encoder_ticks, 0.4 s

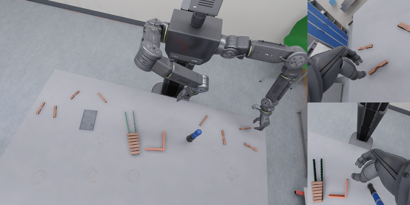R joints 115 -1 -112 108 -66 77 120, 351 18 290, 52 -43 -74, -77 14 -63, 25, tips 13 21 104, 20 58 105, 6 58 105, -8 34 55, -18 33 50. L joints -5 103 -61 96 129 13 -14, 305 597 86, 0 0 -100, -94 -35 0, 26, tips 13 -20 105, 20 -58 106, 5 -59 106, -8 -33 56, -18 -33 50. Torso joints 783. Base. Camera 781 -70 1137, -40 -5 -92, -24 97 5
3357,2031,777,3272,1302,2929,3411,25,13,21,104,20,58,105,6,58,105,-8,34,55,-18,33,50,1993,3218,1354,3136,3511,2191,1888,26,13,-20,105,20,-58,106,5,-59,106,-8,-33,56,-18,-33,50,783,0,0,2048

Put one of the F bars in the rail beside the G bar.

3357,2031,777,3271,1302,2929,3411,24,13,21,105,20,58,105,6,58,105,-8,33,55,-17,33,49,1988,3161,1363,3089,3490,2191,1879,26,13,-21,105,20,-58,106,5,-59,106,-8,-33,55,-17,-33,50,783,0,0,2048
